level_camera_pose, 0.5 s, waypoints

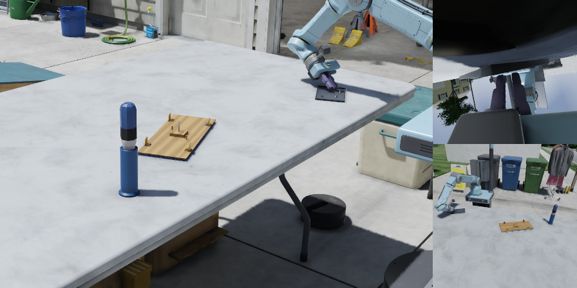R 410 655 2215, 48 58 -66, 81 0 58, 11. Base. Camera 680, 1 37 93, 100 -4 0
R603664804548558434581500558011 B500500500

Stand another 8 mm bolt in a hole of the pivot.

R603666804547558433582500558011
